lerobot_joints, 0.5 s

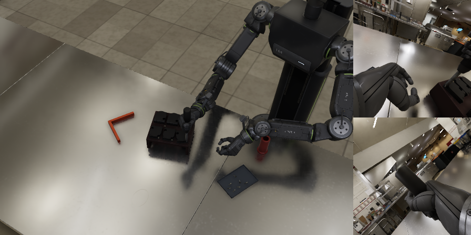R joints 37 10 -29 76 -26 -15 133, 726 -59 234, 64 77 1, 76 -63 12, 0, tips 30 55 86, 16 30 60, 4 28 60, -8 25 56, -18 25 54. L joints 52 31 -70 91 20 -40 123, 625 16 104, 28 -80 -53, -89 -42 17, 3, tips 15 -28 91, 15 -51 92, 5 -37 62, -8 -34 55, -17 -32 50. Torso joints 688. Base. Camera 1361 515 1326, -45 -46 -76, -71 71 0
{"right_j1.pos": 37.1, "right_j2.pos": 9.5, "right_j3.pos": -28.5, "right_j4.pos": 75.6, "right_j5.pos": -26.1, "right_j6.pos": -15.2, "right_j7.pos": 133.3, "right_grip.pos": 0, "right_thumb_x.pos": 29.8, "right_thumb_y.pos": 55.0, "right_thumb_z.pos": 85.6, "right_index_x.pos": 16.3, "right_index_y.pos": 29.6, "right_index_z.pos": 59.7, "right_middle_x.pos": 4.3, "right_middle_y.pos": 28.2, "right_middle_z.pos": 59.6, "right_ring_x.pos": -7.5, "right_ring_y.pos": 24.5, "right_ring_z.pos": 56.3, "right_little_x.pos": -17.7, "right_little_y.pos": 24.7, "right_little_z.pos": 53.5, "left_j1.pos": 52.0, "left_j2.pos": 30.7, "left_j3.pos": -69.8, "left_j4.pos": 91.0, "left_j5.pos": 20.1, "left_j6.pos": -40.3, "left_j7.pos": 123.1, "left_grip.pos": 3, "left_thumb_x.pos": 14.5, "left_thumb_y.pos": -28.4, "left_thumb_z.pos": 90.8, "left_index_x.pos": 14.9, "left_index_y.pos": -50.9, "left_index_z.pos": 92.1, "left_middle_x.pos": 5.0, "left_middle_y.pos": -36.7, "left_middle_z.pos": 61.8, "left_ring_x.pos": -7.9, "left_ring_y.pos": -34.2, "left_ring_z.pos": 55.5, "left_little_x.pos": -17.4, "left_little_y.pos": -32.5, "left_little_z.pos": 50.1, "t1.pos": 687.6, "forward.pos": 0.0, "left.pos": 0.0, "turn_left.pos": 0.0}

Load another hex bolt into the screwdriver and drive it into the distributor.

{"right_j1.pos": 36.5, "right_j2.pos": 8.6, "right_j3.pos": -26.8, "right_j4.pos": 75.5, "right_j5.pos": -27.2, "right_j6.pos": -13.8, "right_j7.pos": 133.3, "right_grip.pos": 0, "right_thumb_x.pos": 27.6, "right_thumb_y.pos": 60.8, "right_thumb_z.pos": 81.9, "right_index_x.pos": 17.3, "right_index_y.pos": 36.6, "right_index_z.pos": 45.7, "right_middle_x.pos": 3.9, "right_middle_y.pos": 37.2, "right_middle_z.pos": 48.6, "right_ring_x.pos": -8.9, "right_ring_y.pos": 36.4, "right_ring_z.pos": 43.2, "right_little_x.pos": -18.3, "right_little_y.pos": 34.7, "right_little_z.pos": 37.5, "left_j1.pos": 51.9, "left_j2.pos": 30.7, "left_j3.pos": -69.8, "left_j4.pos": 91.0, "left_j5.pos": 19.9, "left_j6.pos": -40.3, "left_j7.pos": 123.2, "left_grip.pos": 3, "left_thumb_x.pos": 14.6, "left_thumb_y.pos": -28.5, "left_thumb_z.pos": 90.8, "left_index_x.pos": 14.6, "left_index_y.pos": -50.7, "left_index_z.pos": 91.9, "left_middle_x.pos": 4.9, "left_middle_y.pos": -36.8, "left_middle_z.pos": 62.1, "left_ring_x.pos": -8.0, "left_ring_y.pos": -34.2, "left_ring_z.pos": 55.5, "left_little_x.pos": -17.2, "left_little_y.pos": -32.5, "left_little_z.pos": 50.3, "t1.pos": 687.7, "forward.pos": 0.1, "left.pos": 0.0, "turn_left.pos": 0.0}
